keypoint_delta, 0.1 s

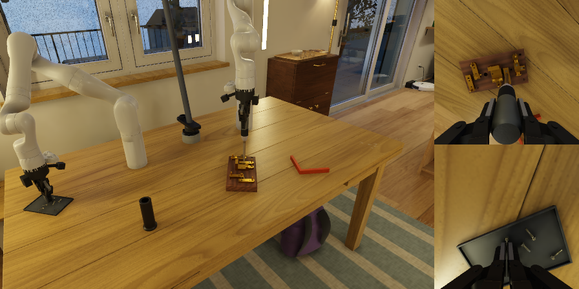R -678 659 826, 1 100 -1, 80 -2 -60, 2. L 99 453 1019, 1 100 -1, 28 1 96, 31. Camera 687, -1 48 88, 100 3 0

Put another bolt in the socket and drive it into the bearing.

R501502501504500496497500502 L499502500492500471510501530
